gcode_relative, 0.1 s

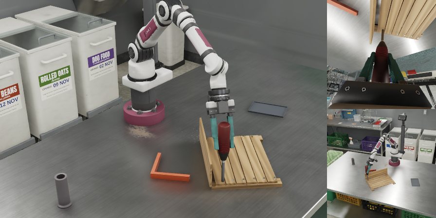R 540 -188 159, 36 -29 -89, 63 77 1, 37. Camera 1293 -1259 952, -61 65 -45, 74 67 -3

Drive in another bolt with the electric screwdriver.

G91 G1 X0.0 Y0.0 Z0.0 A0.0 B0.0 C0.0 S0.0
